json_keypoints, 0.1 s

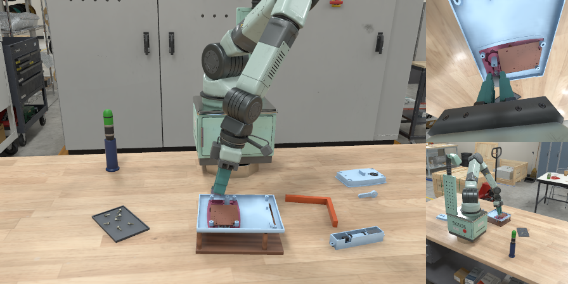R 368 -92 113, -3 -22 -97, 99 -12 0, 15. Camera 1257 -218 573, -93 11 -35, 11 99 1
{"arm": {"points": [370.9, -65.2, 229.9, 350.3, -90.0, 113.0, 385.4, -94.3, 113.1]}}

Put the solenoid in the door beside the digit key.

{"arm": {"points": [370.9, -65.2, 223.9, 357.7, -90.9, 107.0, 378.0, -93.4, 107.1]}}
